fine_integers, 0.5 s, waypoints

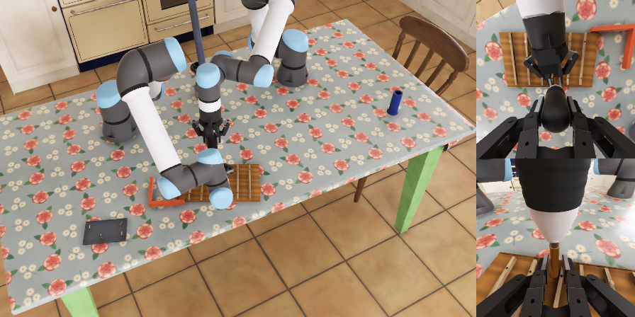R 465 -153 815, -87 26 -41, 29 96 0, 21. L 458 -152 952, 4 -2 -100, -42 -91 0, 35. Camera 1603 -565 2151, -62 28 -73, 42 91 -1
46548,-15278,81528,-2881,-19796,-1887,2065,45810,-15199,95206,30548,-6673,731,3538

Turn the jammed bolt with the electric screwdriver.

46383,-15638,81612,-7074,-19041,-4602,2060,45814,-15189,95207,30551,-6686,714,2530
